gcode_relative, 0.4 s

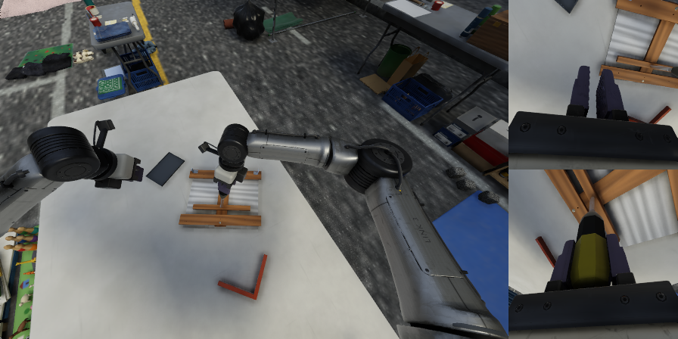R 437 86 175, -23 22 -95, 88 -36 -30, 32. L 432 330 261, 26 0 -97, 0 -100 0, 13. Base. Head 0 62. Camera 224 0 679, 47 0 -88, 0 -100 0

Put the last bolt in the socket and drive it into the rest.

T1 G91 G1 X2.5 Y-2.5 Z10.9 A0.9 B1.2 C-0.1 S0.2
